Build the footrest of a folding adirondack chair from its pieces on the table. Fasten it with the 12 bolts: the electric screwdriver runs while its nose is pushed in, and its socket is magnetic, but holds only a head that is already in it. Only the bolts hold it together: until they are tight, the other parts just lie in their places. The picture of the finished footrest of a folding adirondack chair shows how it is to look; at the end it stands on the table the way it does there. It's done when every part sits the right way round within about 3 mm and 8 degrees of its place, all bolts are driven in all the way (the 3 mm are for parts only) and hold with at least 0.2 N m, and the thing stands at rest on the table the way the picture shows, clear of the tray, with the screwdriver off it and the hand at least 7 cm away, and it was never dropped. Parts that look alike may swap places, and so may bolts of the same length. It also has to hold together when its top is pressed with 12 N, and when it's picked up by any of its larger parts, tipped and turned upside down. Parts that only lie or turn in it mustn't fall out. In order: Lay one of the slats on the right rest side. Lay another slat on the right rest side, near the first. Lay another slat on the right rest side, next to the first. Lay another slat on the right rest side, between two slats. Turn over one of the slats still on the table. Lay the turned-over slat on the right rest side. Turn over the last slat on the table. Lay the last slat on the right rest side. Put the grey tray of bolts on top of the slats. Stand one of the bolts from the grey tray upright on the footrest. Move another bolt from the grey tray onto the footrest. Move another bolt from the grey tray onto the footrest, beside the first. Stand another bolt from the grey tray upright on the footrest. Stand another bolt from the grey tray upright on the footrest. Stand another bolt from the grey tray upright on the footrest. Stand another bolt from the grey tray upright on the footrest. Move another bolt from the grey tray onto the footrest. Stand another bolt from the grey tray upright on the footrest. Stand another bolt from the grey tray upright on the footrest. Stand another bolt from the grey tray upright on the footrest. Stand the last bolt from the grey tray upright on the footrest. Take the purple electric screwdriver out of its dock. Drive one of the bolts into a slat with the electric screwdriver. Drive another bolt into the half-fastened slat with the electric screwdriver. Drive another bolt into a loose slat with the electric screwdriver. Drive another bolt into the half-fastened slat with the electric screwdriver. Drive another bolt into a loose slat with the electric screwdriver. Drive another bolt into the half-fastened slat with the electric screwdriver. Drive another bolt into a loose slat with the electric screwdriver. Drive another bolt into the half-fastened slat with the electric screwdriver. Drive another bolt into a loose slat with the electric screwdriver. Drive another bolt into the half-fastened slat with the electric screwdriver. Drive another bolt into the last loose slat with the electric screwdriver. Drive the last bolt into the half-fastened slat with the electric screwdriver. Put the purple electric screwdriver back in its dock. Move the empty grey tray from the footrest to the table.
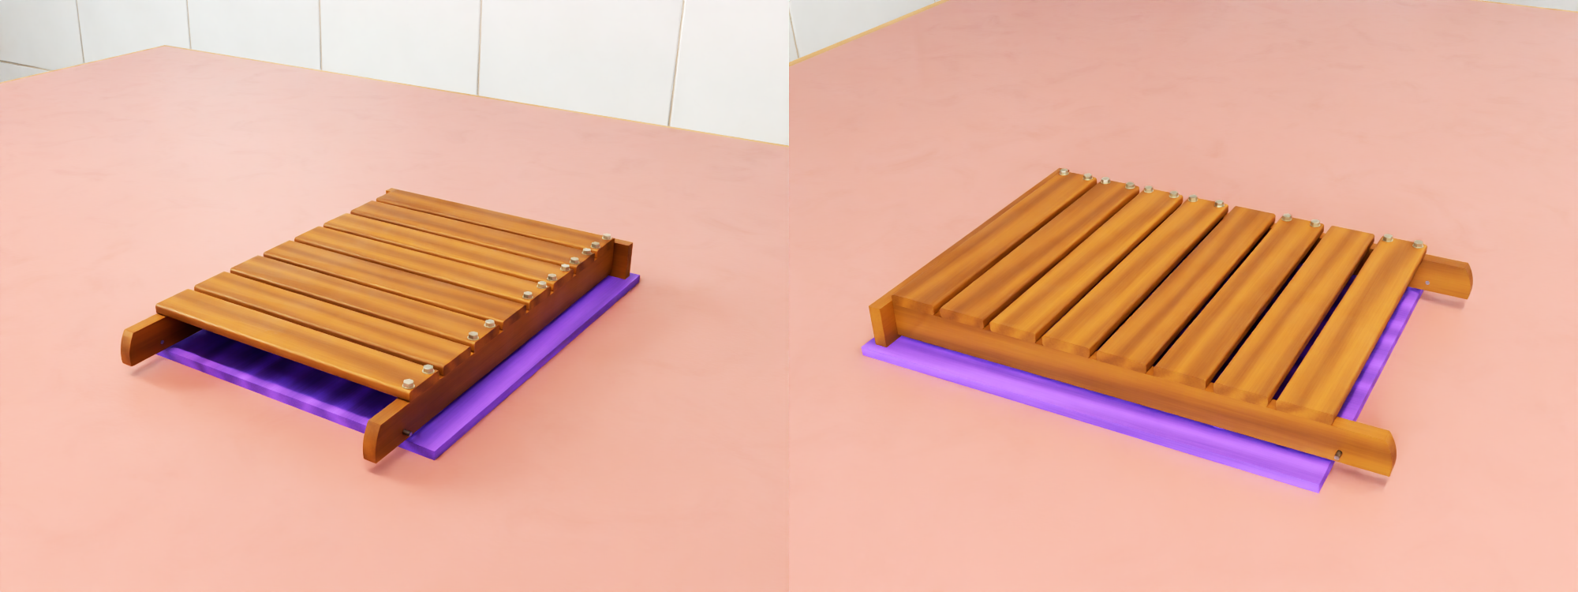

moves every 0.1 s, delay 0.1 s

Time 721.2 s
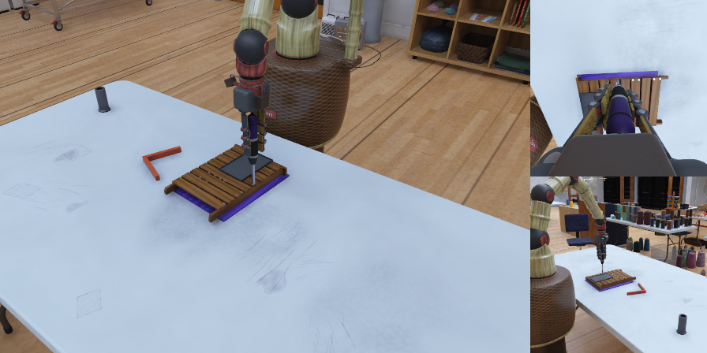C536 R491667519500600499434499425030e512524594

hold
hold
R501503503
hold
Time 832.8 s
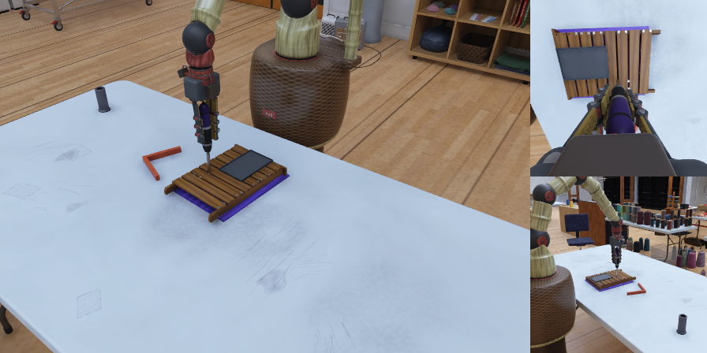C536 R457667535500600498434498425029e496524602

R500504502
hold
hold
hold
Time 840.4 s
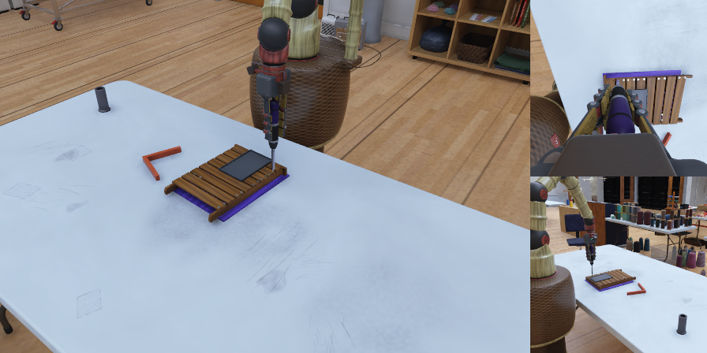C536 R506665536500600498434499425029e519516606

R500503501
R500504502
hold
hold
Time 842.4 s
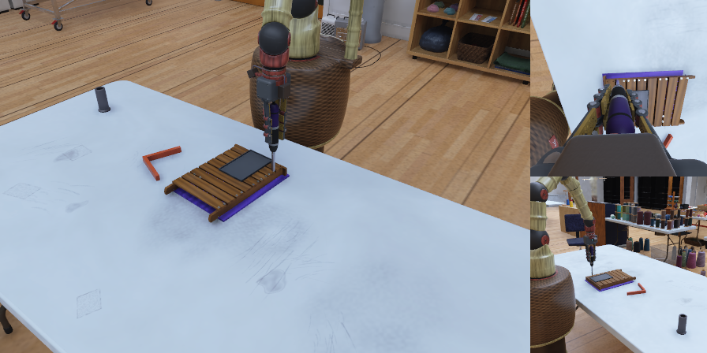C536 R506667536500600499434499425029e519517604

R500503502
hold
hold
hold
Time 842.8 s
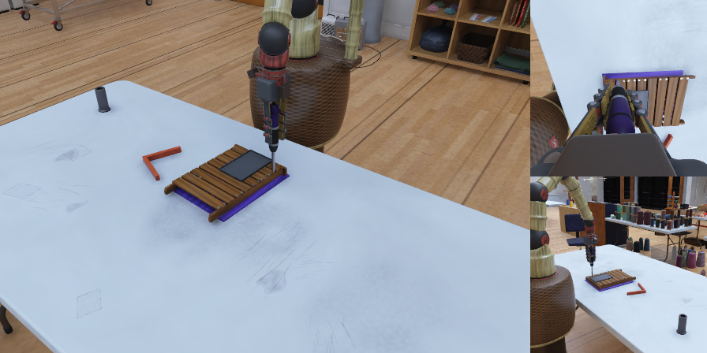C536 R506667536500600499434499425029e519518604

R500503502
hold
hold
hold
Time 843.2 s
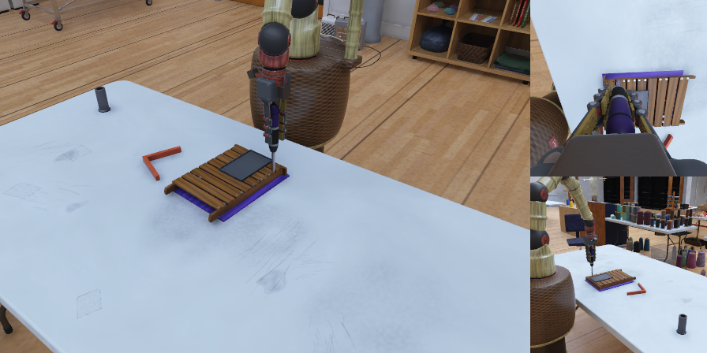C536 R506668536500600499434499425029e519518604

hold
R500503502
hold
hold
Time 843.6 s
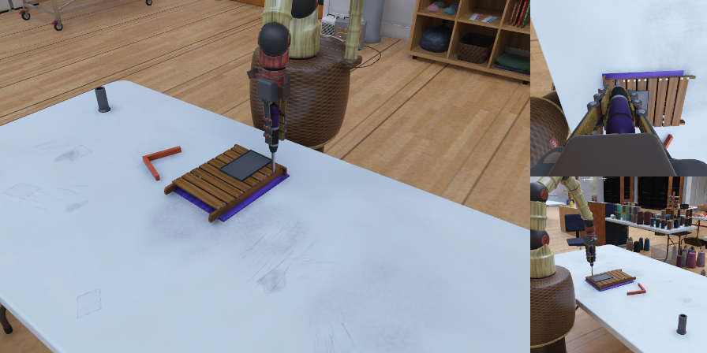C536 R506668536500600499434499425029e519518604

hold
hold
R500503502
hold
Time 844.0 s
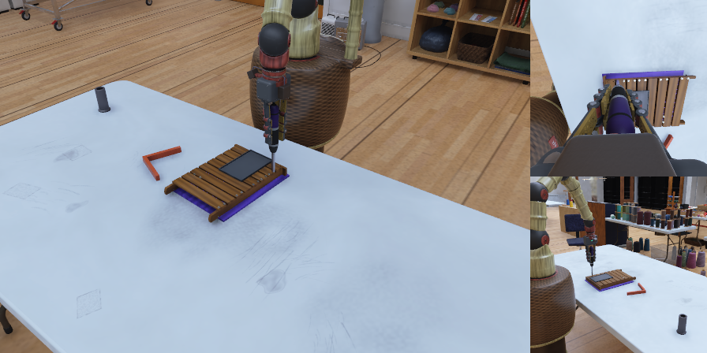C536 R506668536500600499434499425029e519518604

hold
hold
hold
hold
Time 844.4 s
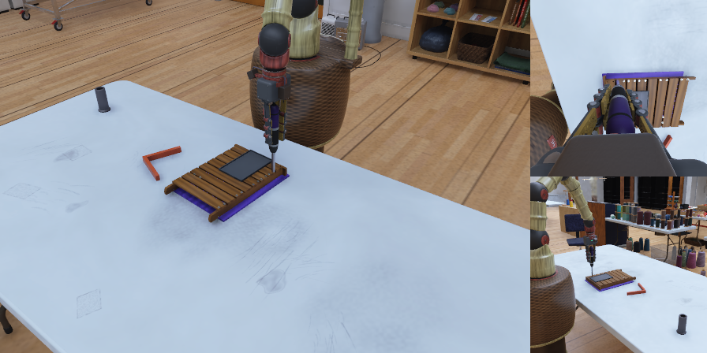C536 R506668536500600499435499424029e519518604

hold
hold
hold
hold
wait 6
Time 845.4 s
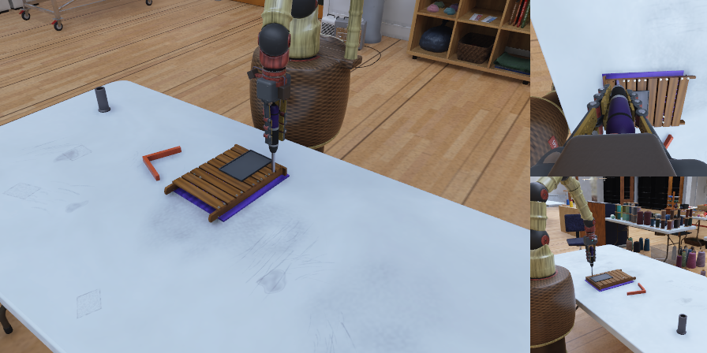C536 R506668536500600499434499425029e519518604

hold
hold
hold
hold
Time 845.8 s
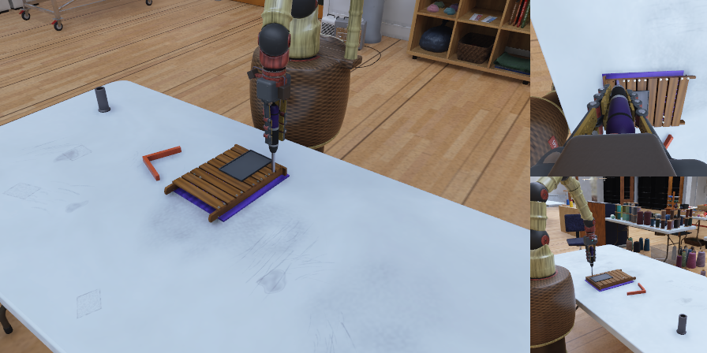C536 R506668536500600499434499425029e519518604

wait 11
R500501502
R500497502
R500493502
R499491502
R499489501
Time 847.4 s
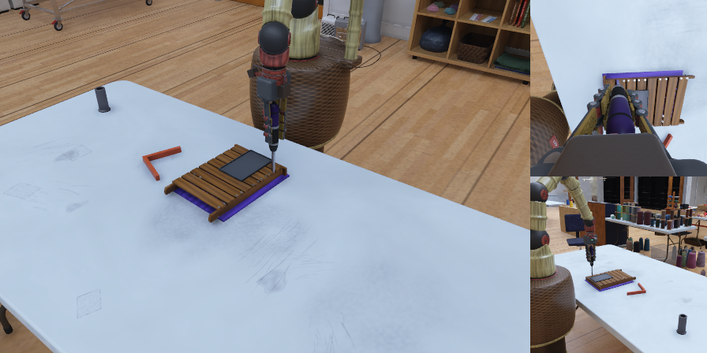C536 R506667536500600498434499425029e519517605

R499488501
R495492502
R486495500
R473497498
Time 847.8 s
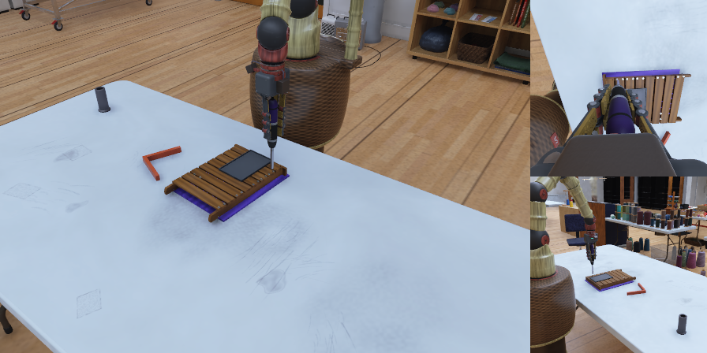C536 R504664536500600498434499425029e519516607

R461498496
R455497496
R452495495
R451495495
